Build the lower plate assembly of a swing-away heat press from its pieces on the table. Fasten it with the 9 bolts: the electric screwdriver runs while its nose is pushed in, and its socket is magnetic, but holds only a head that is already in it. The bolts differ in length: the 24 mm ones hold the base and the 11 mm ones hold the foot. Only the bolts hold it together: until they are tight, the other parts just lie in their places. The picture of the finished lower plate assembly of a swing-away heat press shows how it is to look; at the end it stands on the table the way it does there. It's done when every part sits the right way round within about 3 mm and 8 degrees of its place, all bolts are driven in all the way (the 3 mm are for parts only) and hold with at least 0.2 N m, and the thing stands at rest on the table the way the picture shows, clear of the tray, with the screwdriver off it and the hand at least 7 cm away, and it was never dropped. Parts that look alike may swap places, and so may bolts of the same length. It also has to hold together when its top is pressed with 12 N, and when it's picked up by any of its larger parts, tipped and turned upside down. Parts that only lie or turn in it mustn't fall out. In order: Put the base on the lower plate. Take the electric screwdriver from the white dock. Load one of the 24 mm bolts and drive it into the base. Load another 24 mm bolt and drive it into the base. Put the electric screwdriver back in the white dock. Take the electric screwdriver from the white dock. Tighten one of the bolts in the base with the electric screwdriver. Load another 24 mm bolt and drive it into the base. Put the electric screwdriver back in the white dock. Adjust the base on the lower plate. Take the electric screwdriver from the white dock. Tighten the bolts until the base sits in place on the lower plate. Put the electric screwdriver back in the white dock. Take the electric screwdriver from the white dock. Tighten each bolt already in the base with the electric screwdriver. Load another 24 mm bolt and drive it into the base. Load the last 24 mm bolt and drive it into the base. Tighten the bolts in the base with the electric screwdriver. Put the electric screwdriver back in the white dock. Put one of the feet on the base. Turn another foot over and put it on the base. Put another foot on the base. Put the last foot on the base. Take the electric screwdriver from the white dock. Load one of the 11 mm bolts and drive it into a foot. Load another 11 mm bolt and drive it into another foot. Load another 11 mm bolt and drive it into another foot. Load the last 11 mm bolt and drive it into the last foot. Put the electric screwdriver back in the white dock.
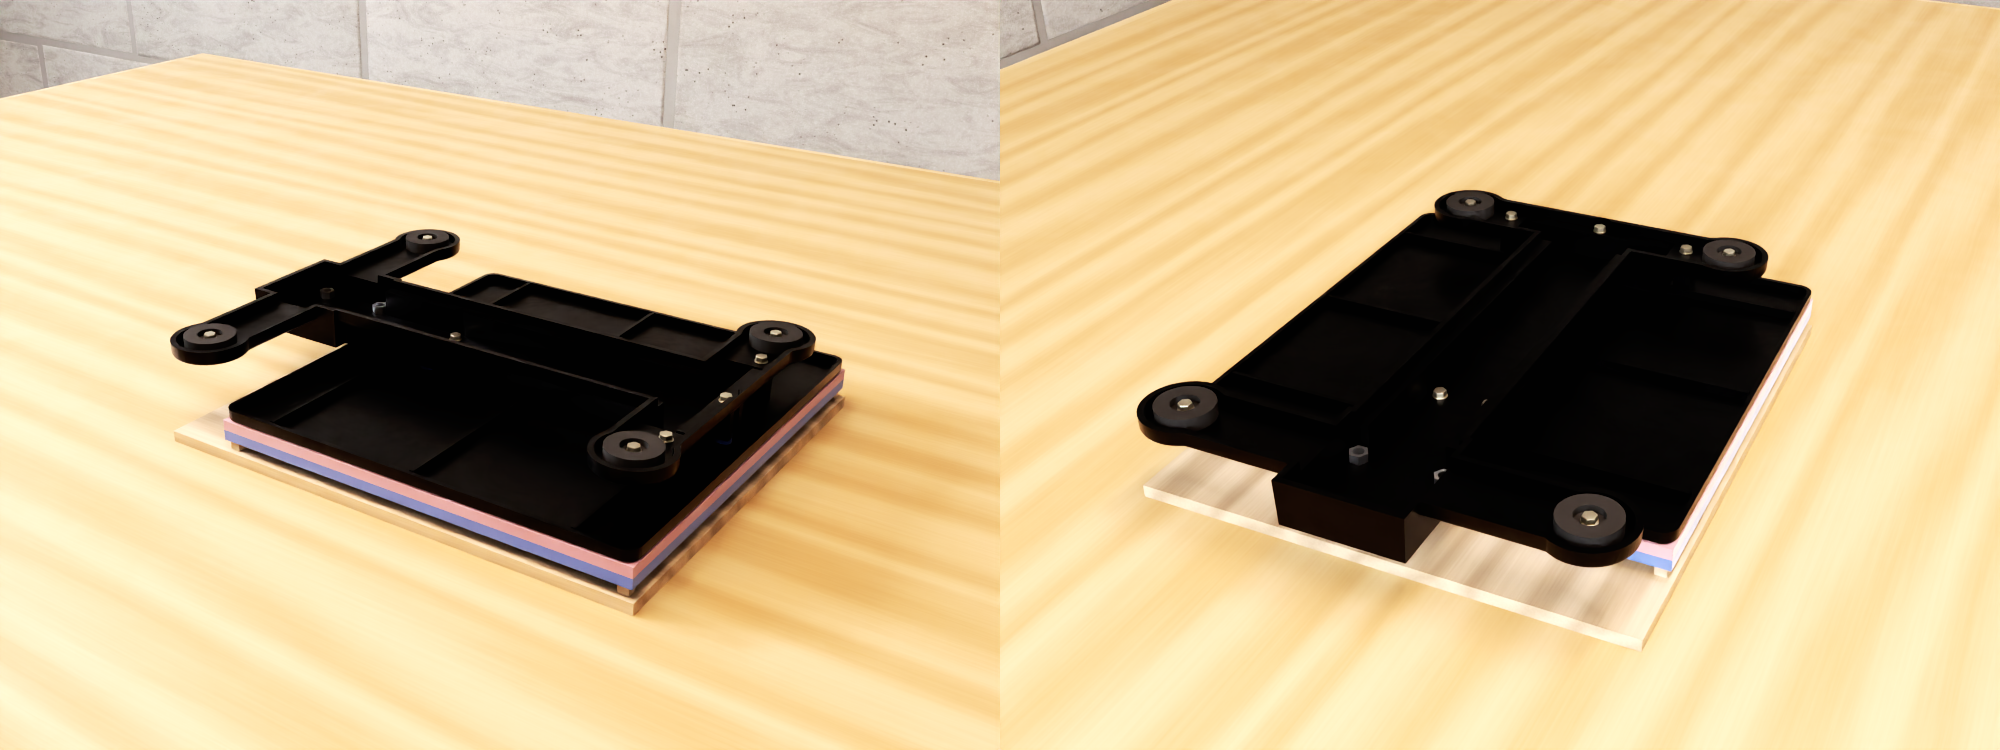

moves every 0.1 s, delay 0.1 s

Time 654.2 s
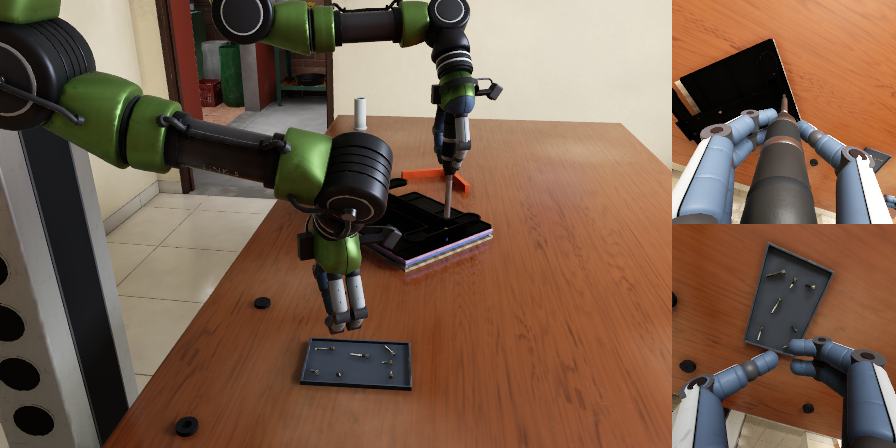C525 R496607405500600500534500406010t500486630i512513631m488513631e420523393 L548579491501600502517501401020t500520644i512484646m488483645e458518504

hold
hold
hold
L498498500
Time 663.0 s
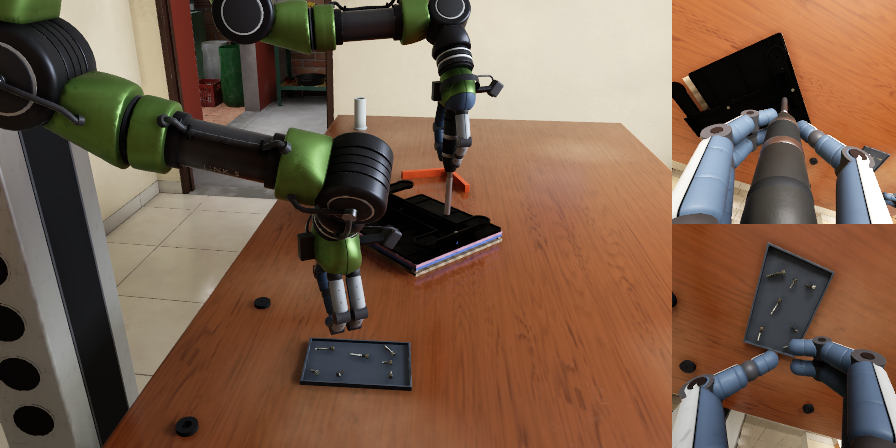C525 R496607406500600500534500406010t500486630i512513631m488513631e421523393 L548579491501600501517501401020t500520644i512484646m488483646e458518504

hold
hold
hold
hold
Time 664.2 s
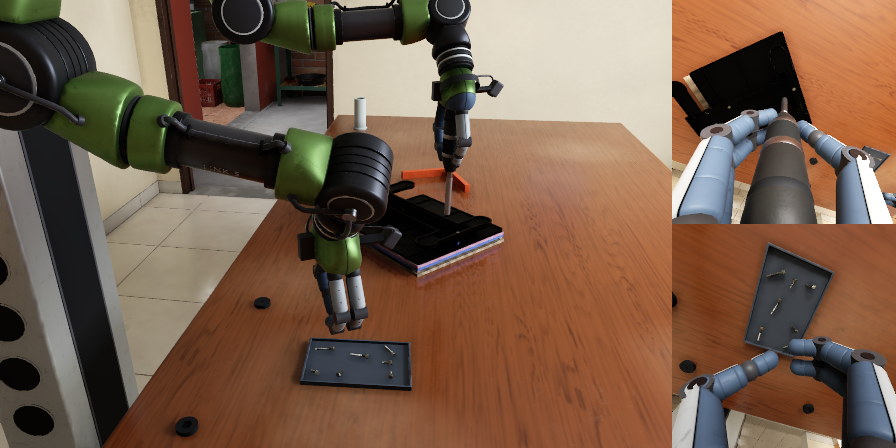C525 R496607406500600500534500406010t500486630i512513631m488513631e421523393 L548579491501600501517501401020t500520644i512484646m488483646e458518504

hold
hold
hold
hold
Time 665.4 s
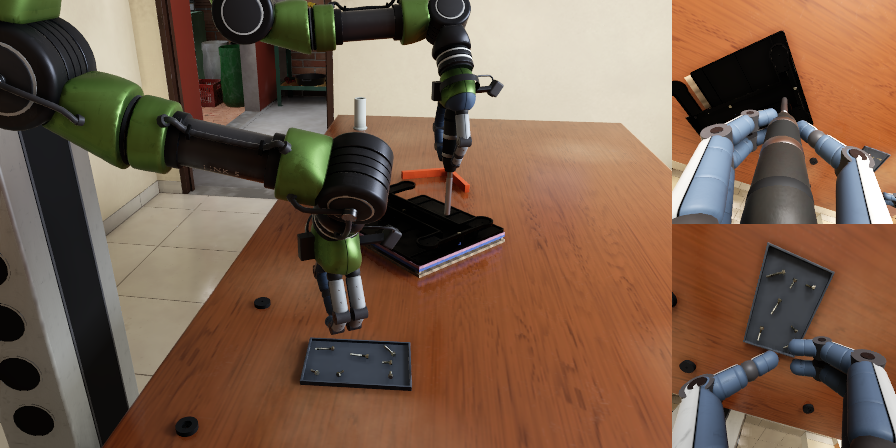C525 R496607406500600500534500406010t500486630i512513631m488513631e421523393 L548579491501600501517501401020t500520644i512484646m488483646e458518504

hold
hold
hold
hold
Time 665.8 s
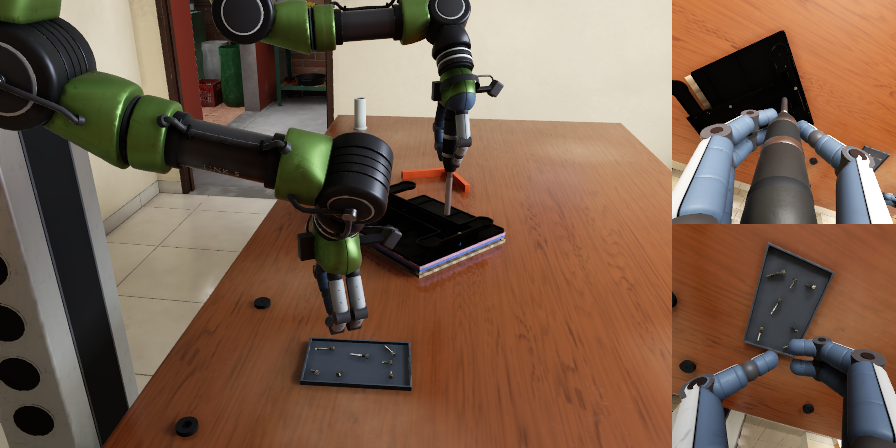C525 R496607406500600500534500406010t500486630i512513631m488513631e421523393 L548579491501600501517501401020t500520644i512484646m488483646e458518504

hold
hold
hold
hold
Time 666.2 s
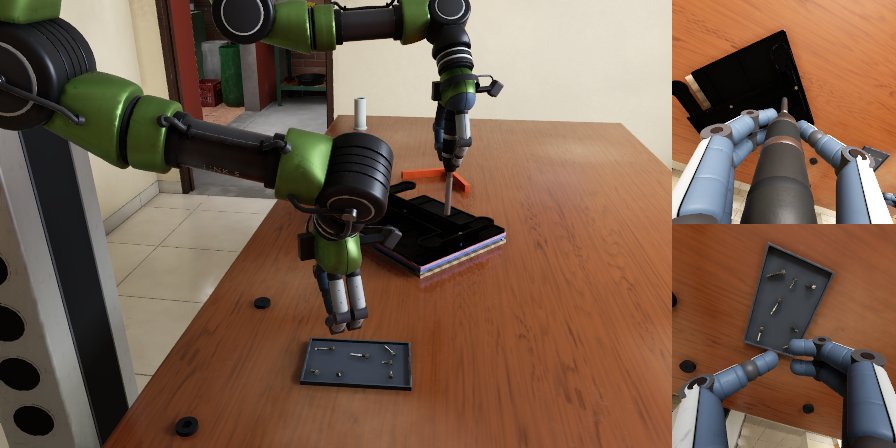C525 R496607406500600500534500406010t500486630i512513631m488513631e421523393 L548579491501600501517501401020t500520644i512484646m488483646e458518504

hold
hold
hold
hold
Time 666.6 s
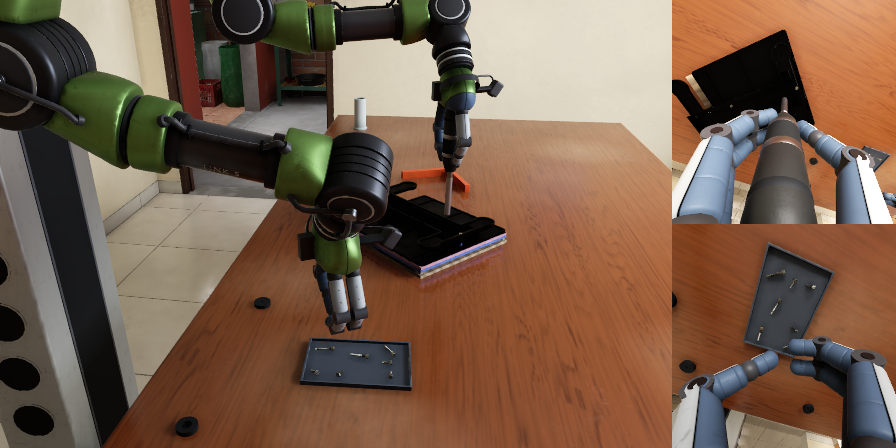C525 R496607406500600500534500406010t500486630i512513631m488513631e421523393 L548579491501600501517501401020t500520644i512484646m488483646e458518504

hold
hold
hold
hold
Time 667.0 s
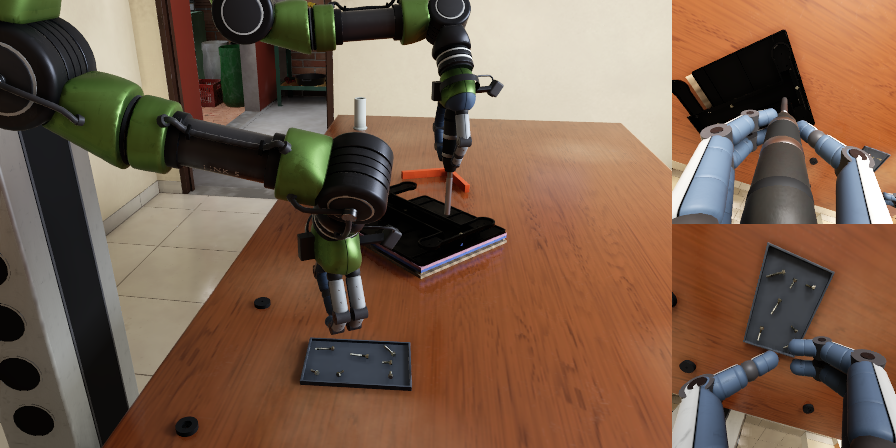C525 R496607406500600500534500406010t500486630i512513631m488513631e421523393 L548579491501600501517501401020t500520644i512484646m488483646e458518504

hold
hold
hold
hold
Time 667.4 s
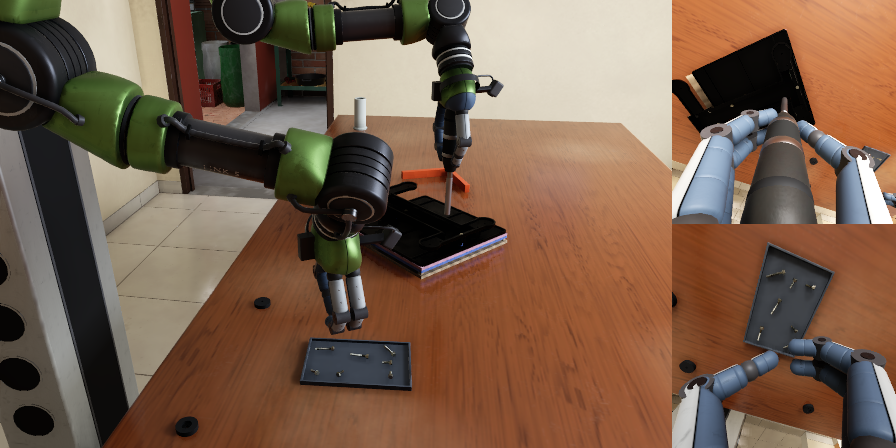C525 R496607406500600500534500406010t500486630i512513631m488513631e421523393 L548579491501600501517501401020t500520644i512484646m488483646e458518504

hold
Li500522490
hold
hold
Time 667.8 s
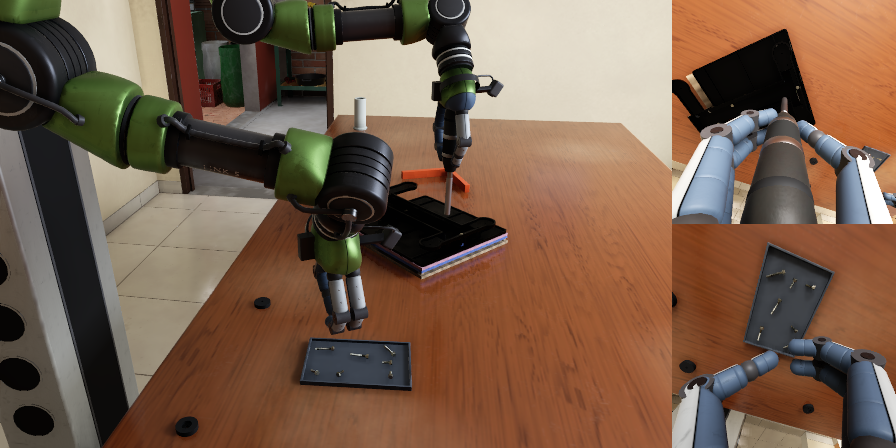C525 R496607406500600500534500406010t500486630i512513631m488513631e421523393 L548579491501600501517501401020t500520644i512484646m488483646e458518504

hold
hold
hold
hold
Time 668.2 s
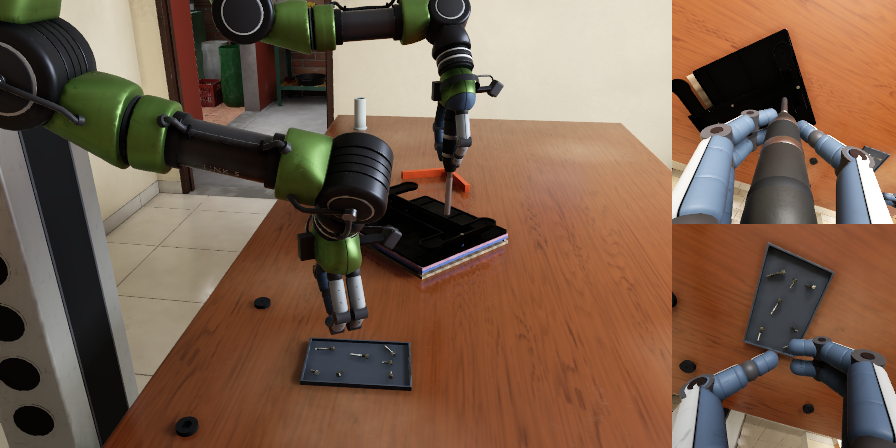C525 R496607406500600500534500406010t500486630i512513631m488513631e421523393 L548579491501600501517501401020t500520644i512484646m488483646e458518504

hold
hold
hold
hold
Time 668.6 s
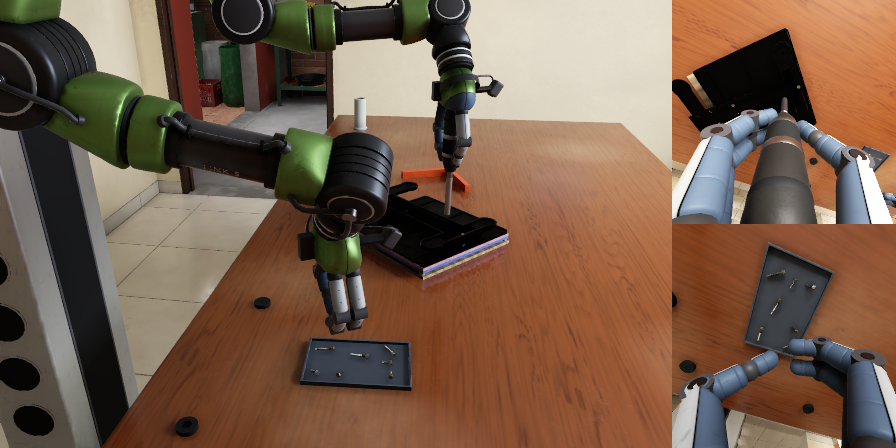C525 R496607406500600500534500406010t500486630i512513631m488513631e421523393 L548579491501600501517501401020t500520644i512484646m488483646e458518504

hold
hold
hold
hold
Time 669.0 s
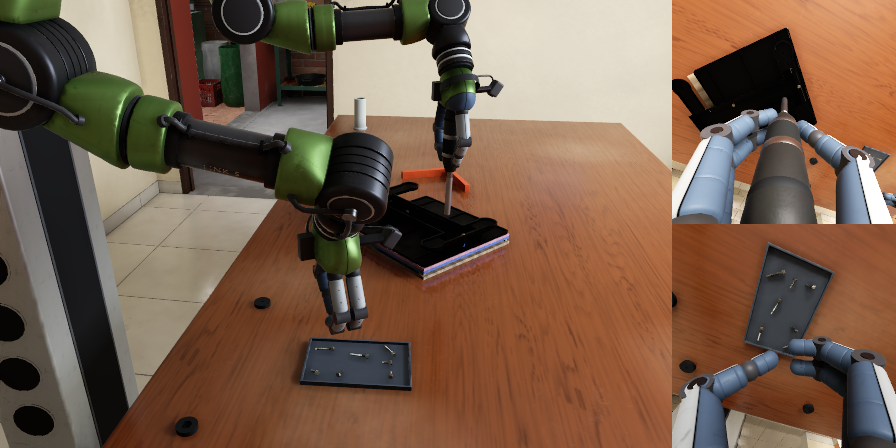C525 R496607406500600500534500406010t500486630i512513631m488513631e421523393 L548579491501600501517501401020t500520644i512484646m488483646e458518504

hold
hold
hold
hold
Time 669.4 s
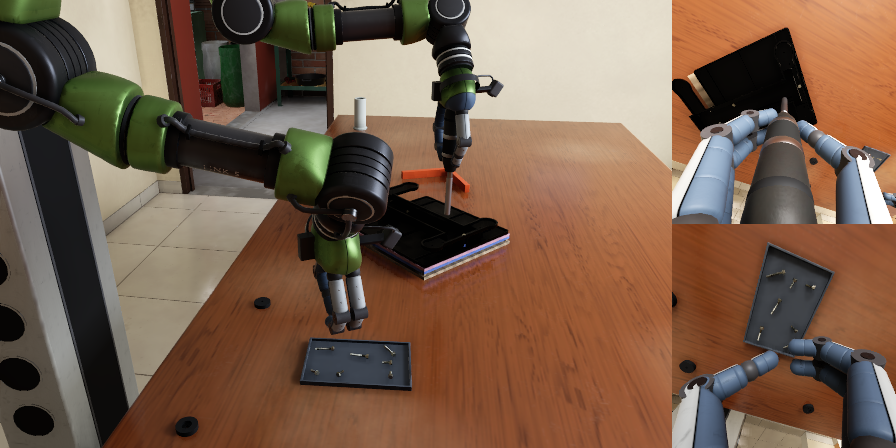C525 R496607406500600500534500406010t500486630i512513631m488513631e421523393 L548579491501600501517501401020t500520644i512484646m488483646e458518504

hold
hold
hold
hold
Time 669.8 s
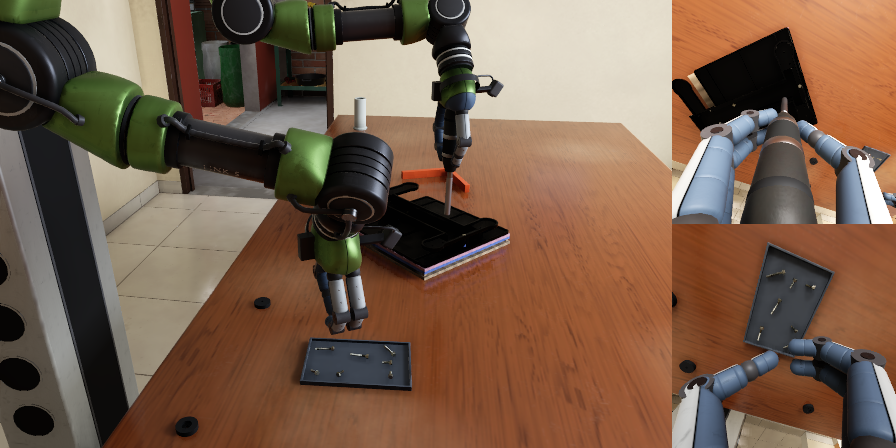C525 R496607406500600500534500406010t500486630i512513631m488513631e421523393 L548579491501600501517501401020t500520644i512484646m488483646e458518504

hold
hold
hold
Lm500525488
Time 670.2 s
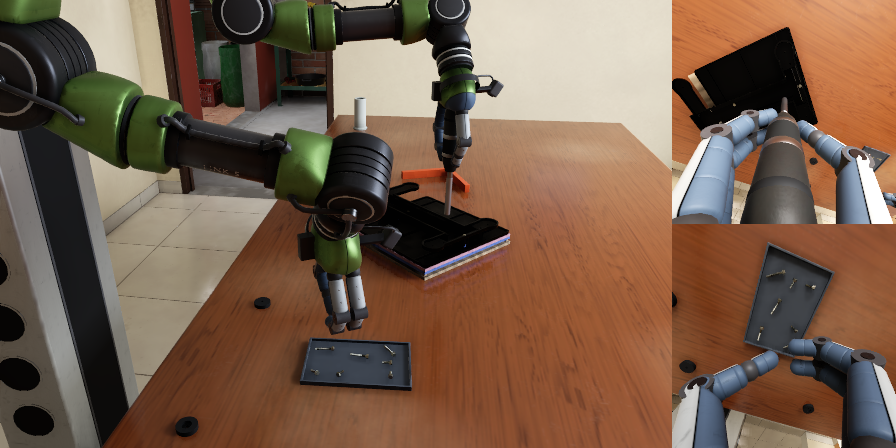C525 R496607406500600500534500406010t500486630i512513631m488513631e421523393 L548579491501600501517501401020t500520644i512484646m488483646e458518504

hold
hold
hold
hold
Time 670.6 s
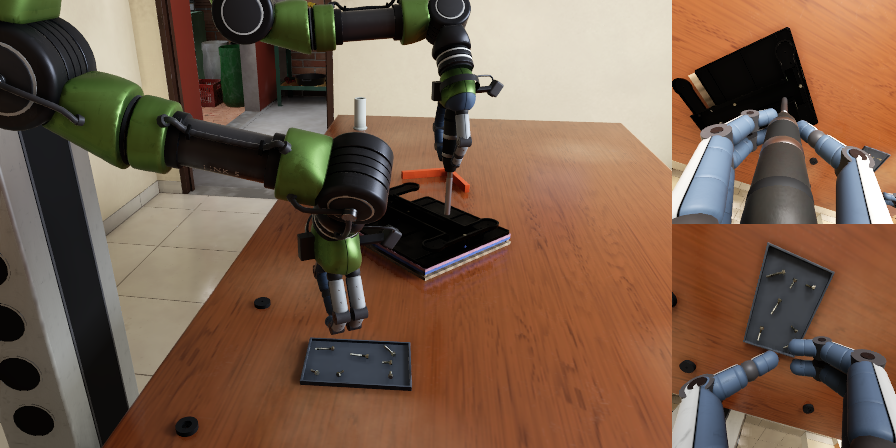C525 R496607406500600500534500406010t500486630i512513631m488513631e421523393 L548579491501600501517501401020t500520644i512484646m488483646e458518504

hold
hold
hold
hold
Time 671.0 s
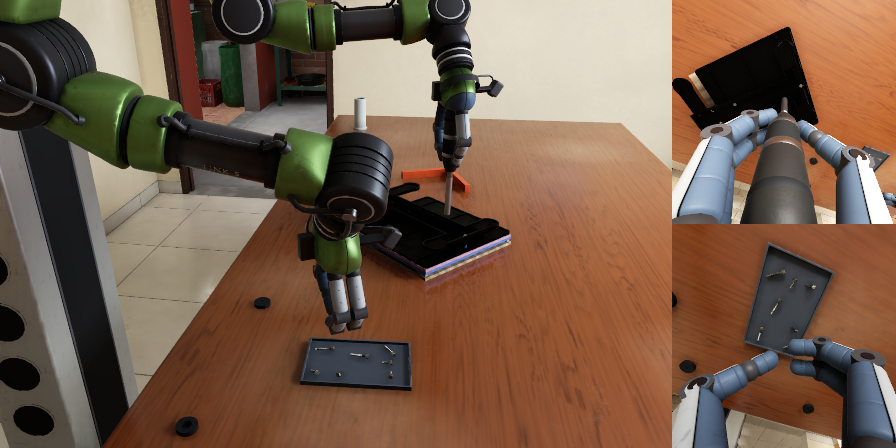C525 R496607406500600500534500406010t500486630i512513631m488513631e421523393 L548579491501600501517501401020t500520644i512484646m488483646e458518504

hold
hold
hold
hold
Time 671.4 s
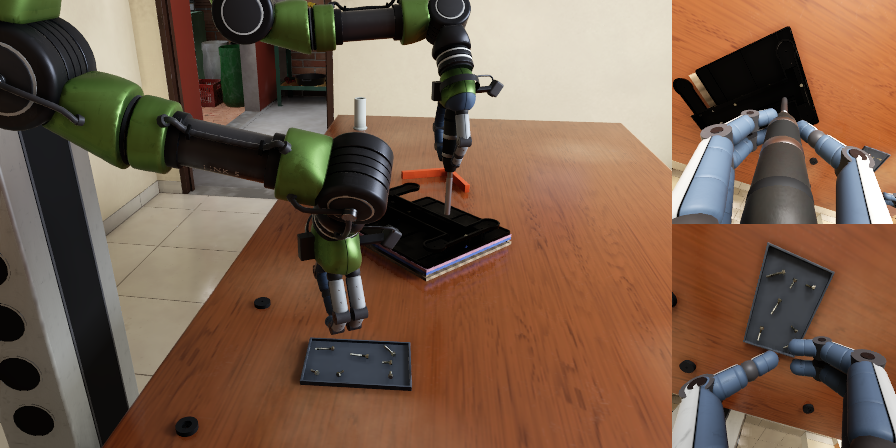C525 R496607406500600500534500406010t500486630i512513631m488513631e421523393 L548579491501600501517501401020t500520644i512484646m488483646e458518504

hold
hold
hold
hold
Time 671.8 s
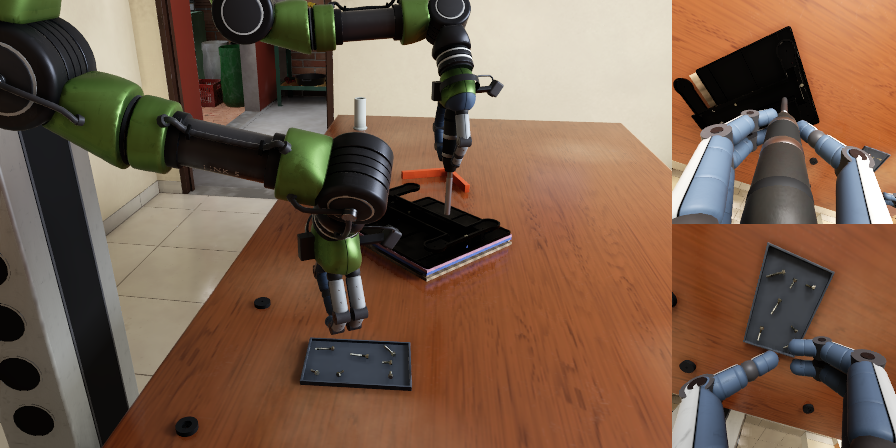C525 R496607406500600500534500406010t500486630i512513631m488513631e421523393 L548579491501600501517501401020t500520644i512484646m488483646e458518504

hold
hold
hold
hold
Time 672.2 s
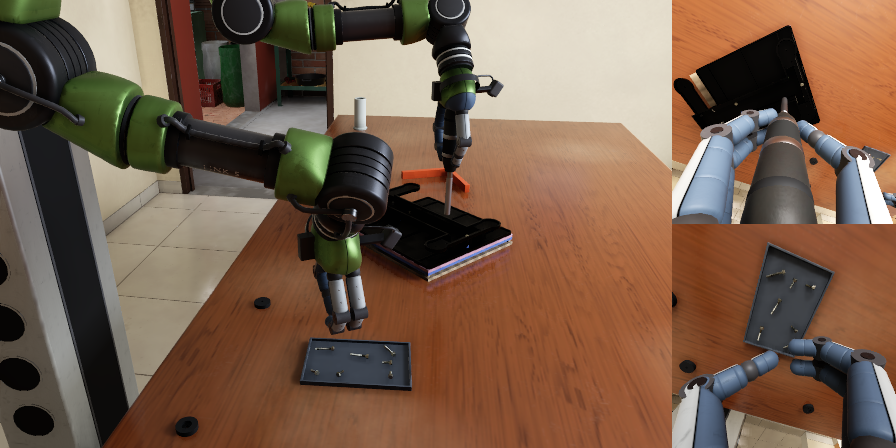C525 R496607406500600500534500406010t500486630i512513631m488513631e421523393 L548579491501600501517501401020t500520644i512484646m488483646e458518504

hold
hold
hold
hold
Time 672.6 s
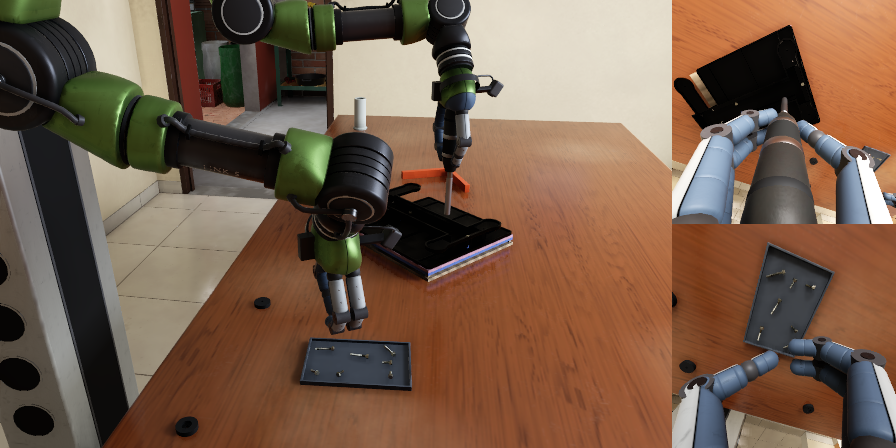C525 R496607406500600500534500406010t500486630i512513631m488513631e421523393 L548579491501600501517501401020t500520644i512484646m488483646e458518504

hold
hold
hold
hold
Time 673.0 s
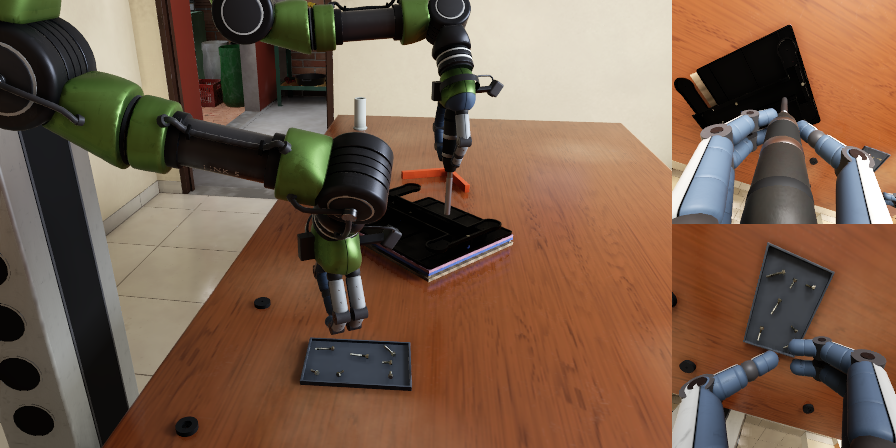C525 R496607406500600500534500406010t500486630i512513631m488513631e421523393 L548579491501600501517501401020t500520644i512484646m488483646e458518504

hold
hold
hold
hold
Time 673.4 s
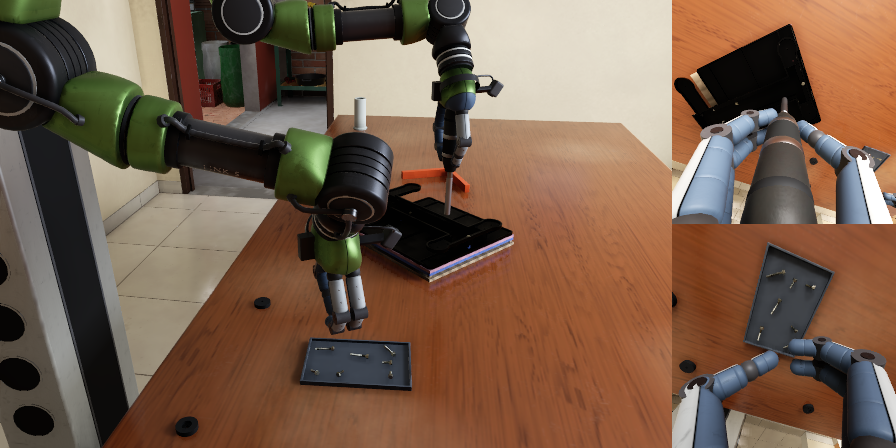C525 R496607406500600500534500406010t500486630i512513631m488513631e421523393 L548579491501600501517501401020t500520644i512484646m488483646e458518504

hold
hold
hold
hold
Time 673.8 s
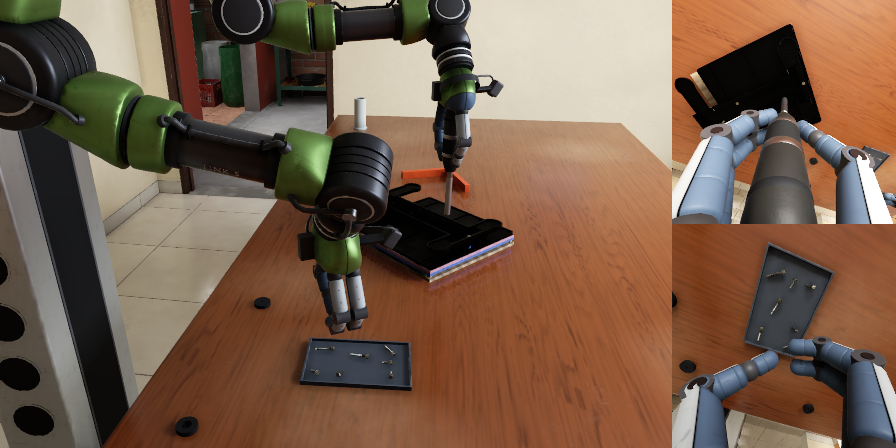C525 R496607406500600500534500406010t500486630i512513631m488513631e421523393 L548579491501600501517501401020t500520644i512484646m488483646e458518504

hold
hold
hold
hold
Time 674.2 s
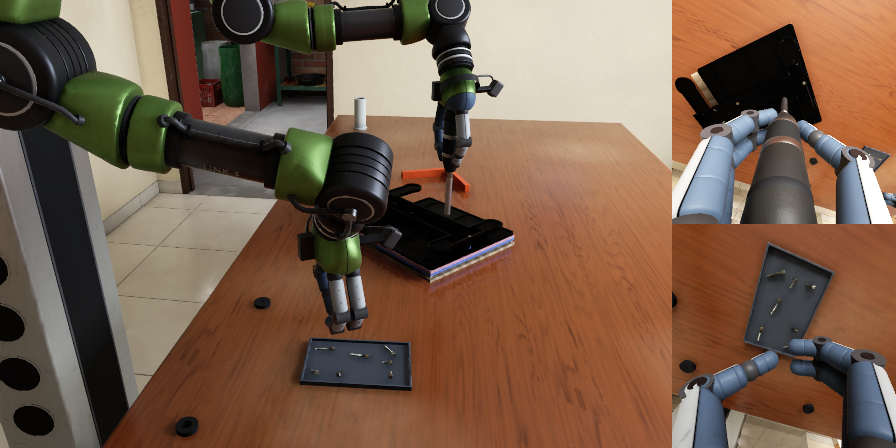C525 R496607406500600500534500406010t500486630i512513631m488513631e421523393 L548579491501600501517501401020t500520644i512484646m488483646e458518504

hold
hold
hold
hold
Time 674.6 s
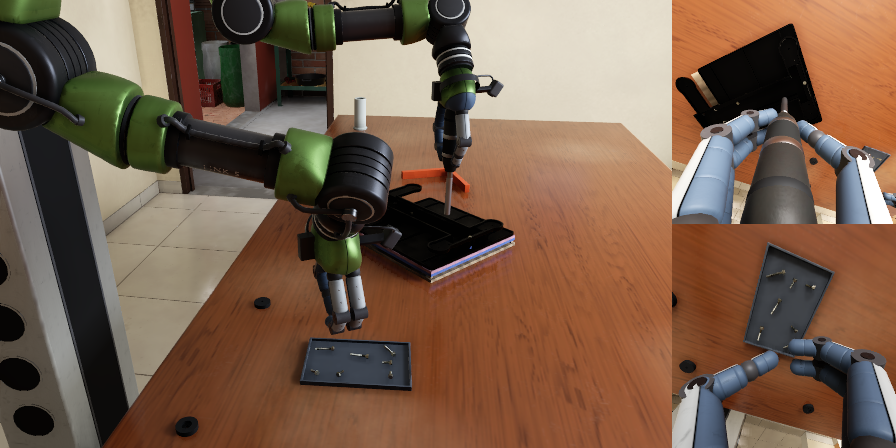C525 R496607406500600500534500406010t500486630i512513631m488513631e421523393 L548579491501600501517501401020t500520644i512484646m488483646e458518504

hold
hold
hold
hold
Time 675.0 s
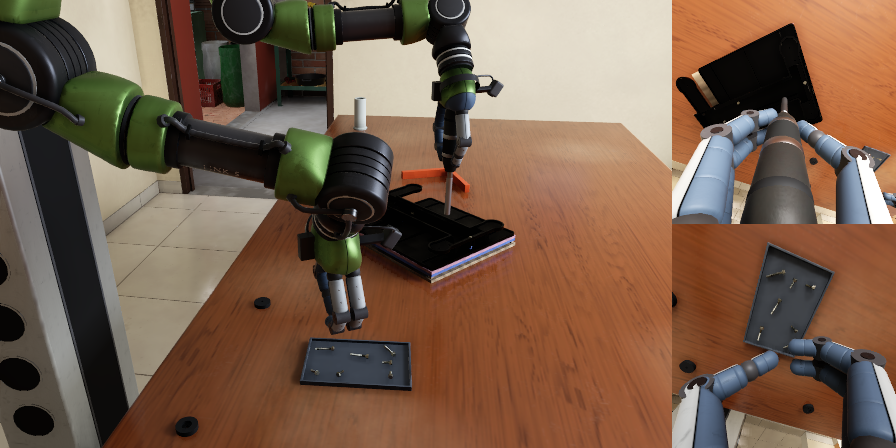C525 R496607406500600500534500406010t500486630i512513631m488513631e421523393 L548579491501600501517501401020t500520644i512484646m488483646e458518504

hold
hold
hold
hold
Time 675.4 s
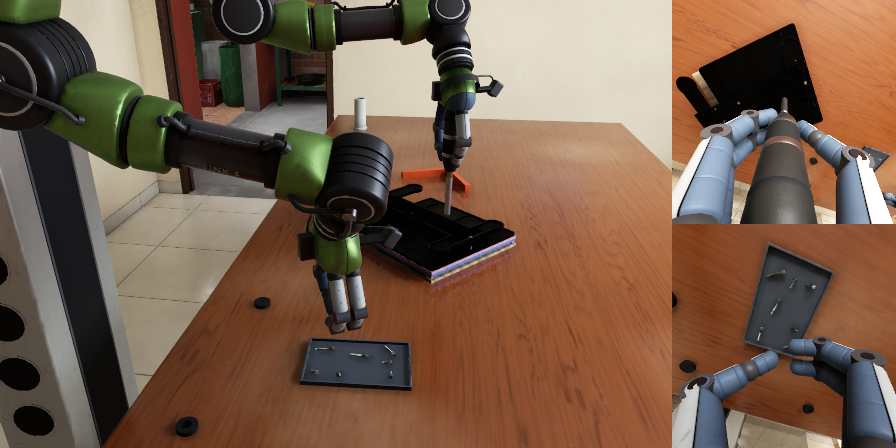C525 R496607406500600500534500406010t500486630i512513631m488513631e421523393 L548579491501600501517501401020t500520644i512484646m488483646e458518504

hold
hold
hold
hold
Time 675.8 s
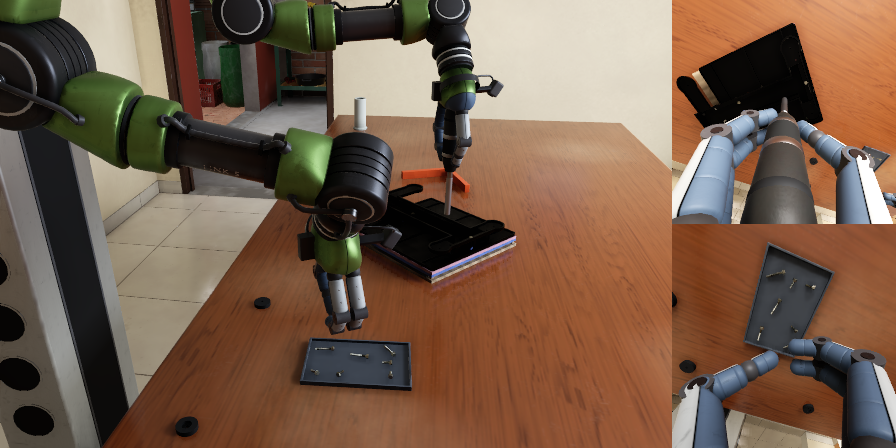C525 R496607406500600500534500406010t500486630i512513631m488513631e421523393 L548579491501600501517501401020t500520644i512484646m488483646e458518504

hold
hold
hold
hold
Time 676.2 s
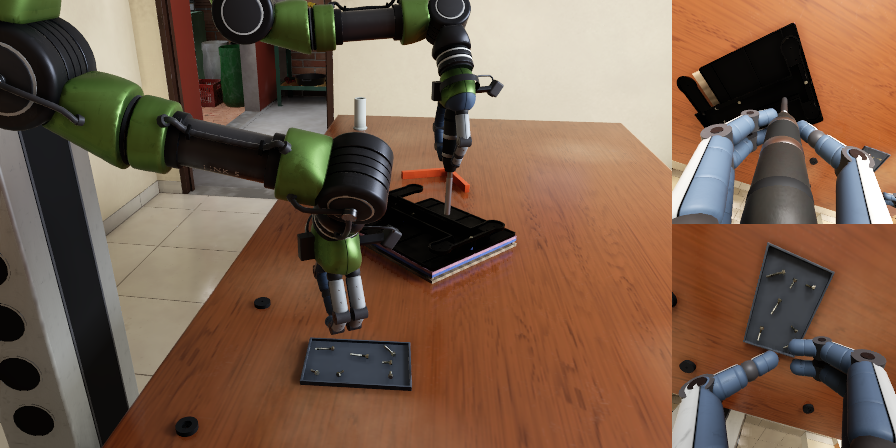C525 R496607406500600500534500406010t500486630i512513631m488513631e421523393 L548579491501600501517501401020t500520644i512484646m488483646e458518504

hold
hold
hold
hold
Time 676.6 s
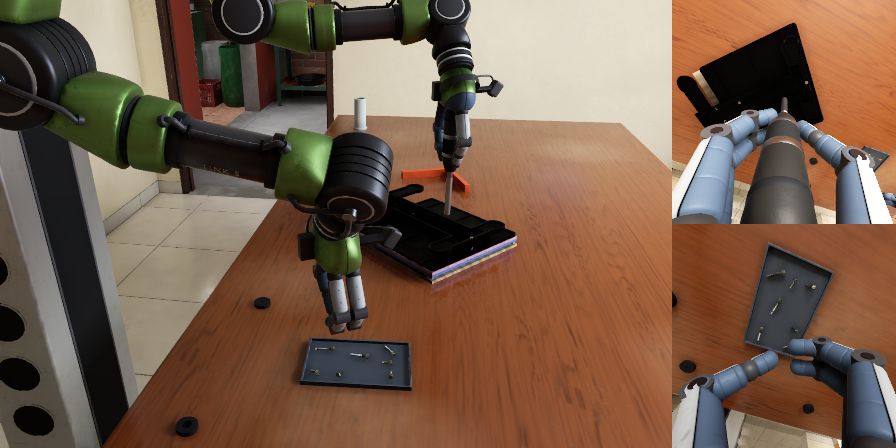C525 R496607406500600500534500406010t500486630i512513631m488513631e421523393 L548579491501600501517501401020t500520644i512484646m488483646e458518504

hold
hold
hold
hold
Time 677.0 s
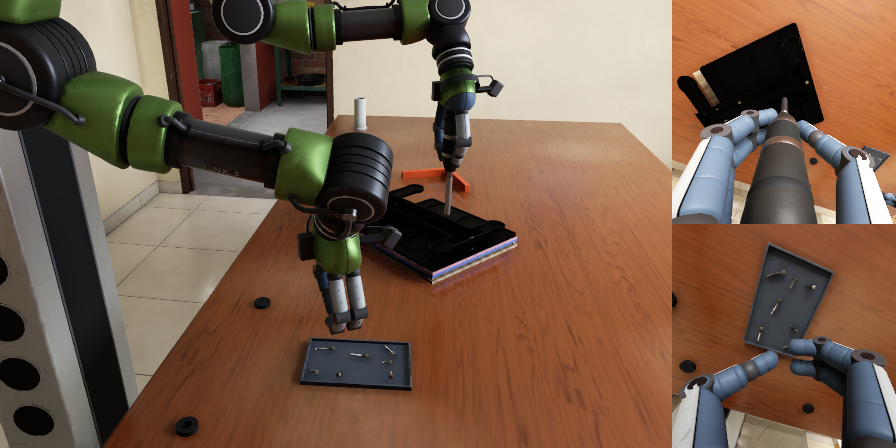C525 R496607406500600500534500406010t500486630i512513631m488513631e421523393 L548579491501600501517501401020t500520644i512484646m488483646e458518504

hold
hold
hold
hold
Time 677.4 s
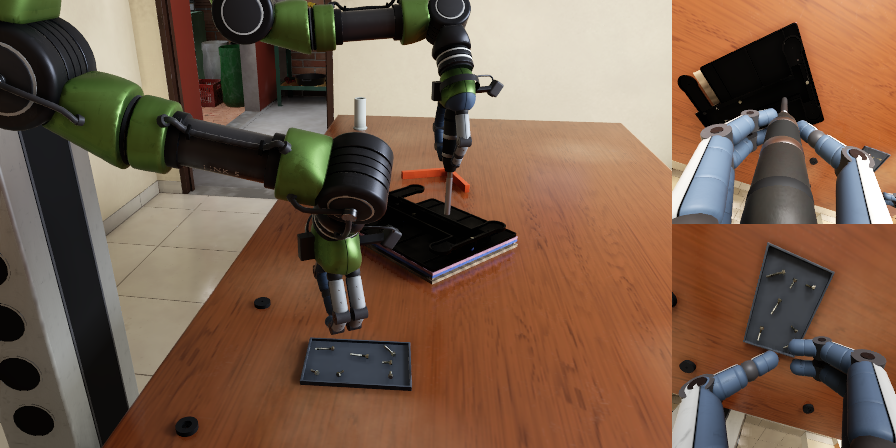C525 R496607406500600500534500406010t500486630i512513631m488513631e421523393 L548579491501600501517501401020t500520644i512484646m488483646e458518504

hold
hold
hold
hold
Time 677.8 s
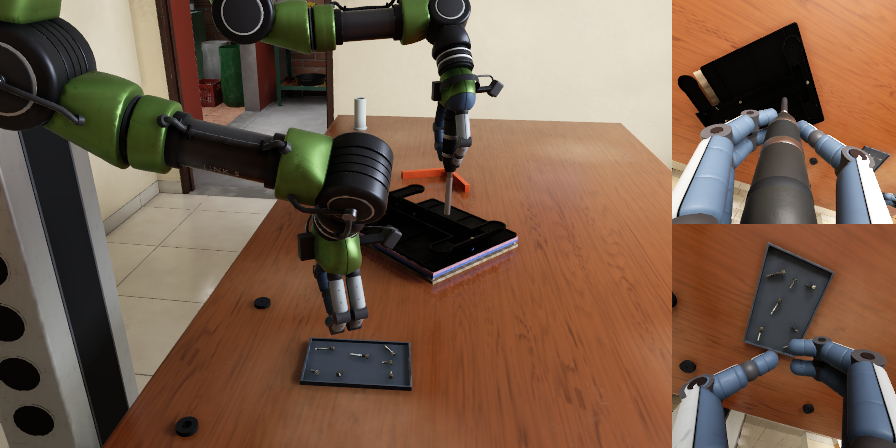C525 R496607406500600500534500406010t500486630i512513631m488513631e421523393 L548579491501600501517501401020t500520644i512484646m488483646e458518504

hold
hold
hold
hold
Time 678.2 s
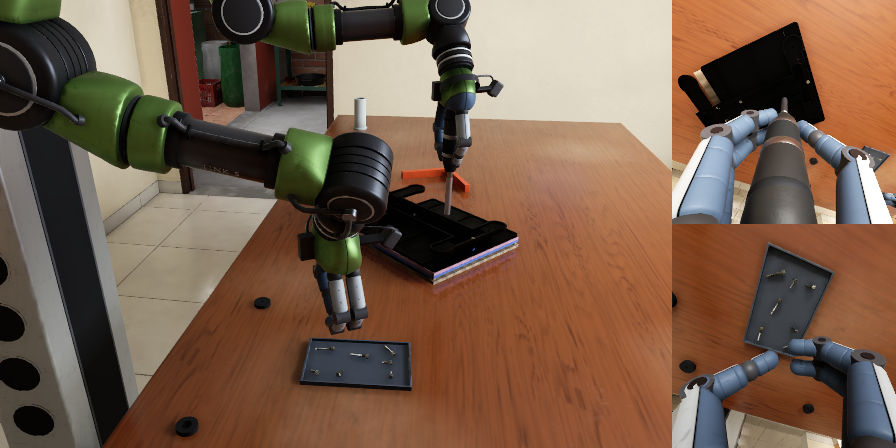C525 R496607406500600500534500406010t500486630i512513631m488513631e421523393 L548579491501600501517501401020t500520644i512484646m488483646e458518504

hold
hold
hold
hold
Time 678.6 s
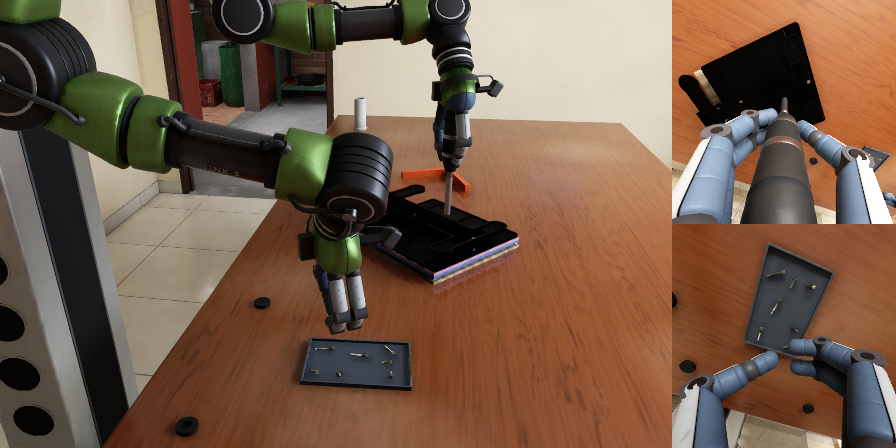C525 R496607406500600500534500406010t500486630i512513631m488513631e421523393 L548579491501600501517501401020t500520644i512484646m488483646e458518504

hold
hold
hold
hold
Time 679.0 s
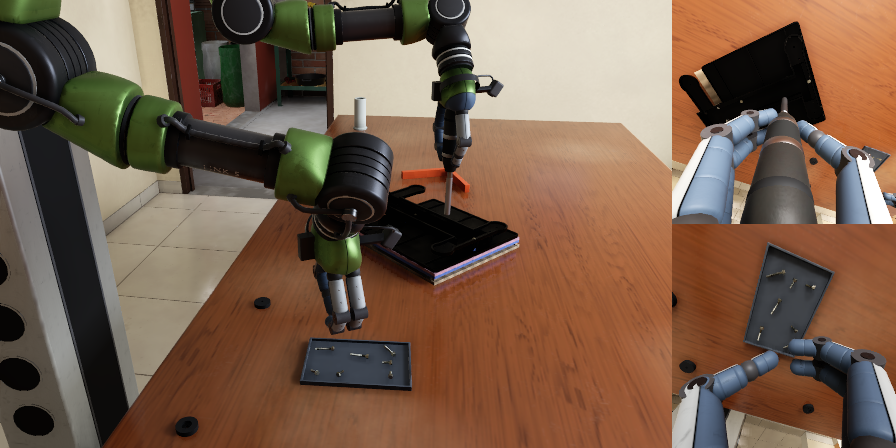C525 R496607406500600500534500406010t500486630i512513631m488513631e421523393 L548579491501600501517501401020t500520644i512484646m488483646e458518504

hold
hold
hold
hold
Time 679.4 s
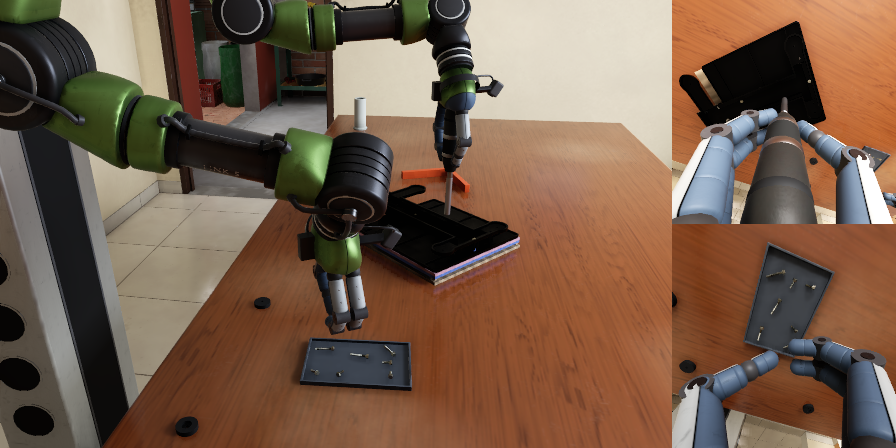C525 R496607406500600500534500406010t500486630i512513631m488513631e421523393 L548579491501600501517501401020t500520644i512484646m488483646e458518504

hold
hold
hold
hold
